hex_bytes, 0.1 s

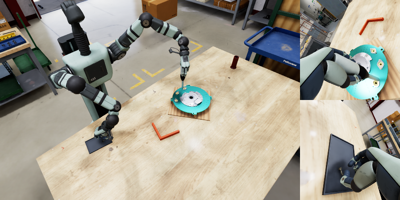R -357 957 610, 0 100 -1, -100 0 7, 4, tips 14 27 91, 15 51 92, 5 37 62, -9 34 55. L 168 791 994, -2 100 -4, -10 4 99, 26, tips 11 -19 104, 21 -58 105, 5 -59 105, -9 -36 46. Base. Camera 983, -5 72 69, 100 7 0

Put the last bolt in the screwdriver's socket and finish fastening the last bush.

800800800800800800F148008008008008008008008008008008008008008027E2800800800DC080380D8077F87F4803800800800800800800800800800
